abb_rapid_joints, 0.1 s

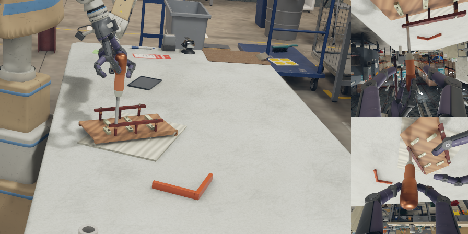R joints 117 35 -117 113 -62 -10 69, 474 -235 252, 44 6 -90, -13 99 0, 29, tips 0 -23 145, 0 22 145. L joints 69 5 -108 86 10 -22 -15, 440 -168 203, 44 -84 -31, 88 47 1, 60, tips 0 39 146, 0 -38 146. Torso joints 533. Base. Camera 1030 -1779 739, -22 91 -36, 96 27 9
T_ROB_R: MoveAbsJ [116.8,34.7,-116.7,113.1,-61.8,-9.9,68.8], vmax, fine, tool0;
T_ROB_R: g_MoveTo 28.8;
T_ROB_R: Set_thumb [0.0,-23.2,145.2];
T_ROB_R: Set_index [0.0,22.2,145.3];
T_ROB_L: MoveAbsJ [69.3,5.3,-108.5,86.0,10.2,-22.5,-15.2], vmax, fine, tool0;
T_ROB_L: g_MoveTo 59.6;
T_ROB_L: Set_thumb [0.0,38.7,145.6];
T_ROB_L: Set_index [0.0,-37.5,146.1];
Set_torso [533.2];
Set_base [0.0,0.0,0.0];

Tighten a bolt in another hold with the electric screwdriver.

T_ROB_R: MoveAbsJ [119.6,34.8,-115.1,113.3,-64.0,-6.8,69.5], vmax, fine, tool0;
T_ROB_R: g_MoveTo 14.0;
T_ROB_R: Set_thumb [0.0,-0.4,135.4];
T_ROB_R: Set_index [0.0,-10.4,130.0];
T_ROB_L: MoveAbsJ [69.3,5.3,-108.5,86.1,10.2,-22.5,-15.2], vmax, fine, tool0;
T_ROB_L: g_MoveTo 59.9;
T_ROB_L: Set_thumb [0.0,38.9,145.6];
T_ROB_L: Set_index [0.0,-37.3,146.1];
Set_base [-0.1,0.1,0.0];
